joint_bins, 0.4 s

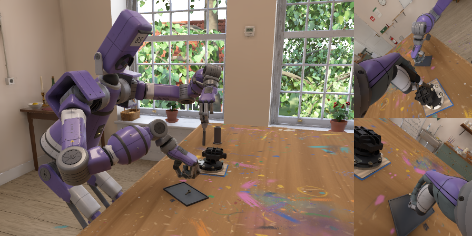R joints 73 49 -46 122 37 -79 48, 520 -155 801, 1 6 -100, 99 14 2, 0, tips 18 40 105, 19 54 107, 6 45 63, -10 43 56. L joints 111 37 -54 95 100 -83 -30, 527 65 981, 5 -4 -100, -8 100 -5, 21, tips 15 -29 124, 24 -67 125, 5 -63 125, -10 -43 56. Torso joints 315. Base. Camera 816 -1068 1256, -34 91 -22, 94 34 -1

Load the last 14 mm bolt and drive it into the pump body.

148 124 153 142 158 109 149 0 128 128 128 128 128 128 128 128 128 128 128 128 122 144 136 138 123 149 174 15 128 129 128 128 128 128 129 128 128 128 128 128 128 128 128 128
